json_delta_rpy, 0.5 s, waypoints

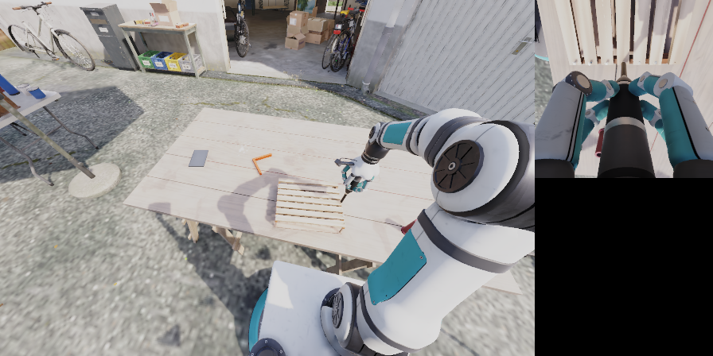R 528 -44 983, -1 2 -100, 68 -73 -2, 29, tips 0 -22 145, 22 -7 145, 14 18 145, -13 18 144, -21 -6 145. Base. Head 13 51. Camera 16 203 1577, 61 14 -78, 22 -97 0

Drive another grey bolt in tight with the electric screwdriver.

{"arm": {"position": {"x": -2.6, "y": -2.0, "z": 1.3}, "rotation": {"roll": 0.0, "pitch": -0.1, "yaw": 0.0}, "grip": 0.09, "thumb": {"thumb_x": 2.0, "thumb_y": 25.0, "thumb_z": -16.0}, "index": {"index_x": -38.0, "index_y": 15.4, "index_z": -33.0}, "middle": {"middle_x": -24.9, "middle_y": -33.1, "middle_z": -35.0}, "ring": {"ring_x": 24.2, "ring_y": -29.4, "ring_z": -30.0}, "little": {"little_x": 33.1, "little_y": 11.3, "little_z": -26.0}}}
